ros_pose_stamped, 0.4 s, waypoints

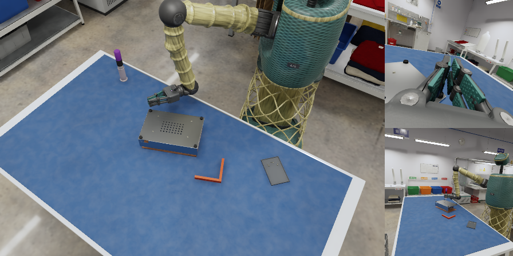R 533 -654 925, 71 -70 1, -70 -71 1, 6. Base. Camera 1462 -102 2132, -56 -20 -81, -32 95 -1
pose: {position: {x: 0.5325, y: -0.6541, z: 0.9252}, orientation: {x: 0.653, y: -0.262, z: 0.656, w: 0.274}}
gripper: {position: 0.0061}
base: {forward: 0.0000, left: 0.0000, turn_left: 0.000}

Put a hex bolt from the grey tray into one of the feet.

pose: {position: {x: 0.5334, y: -0.6543, z: 0.9158}, orientation: {x: 0.650, y: -0.263, z: 0.658, w: 0.276}}
gripper: {position: 0.0000}
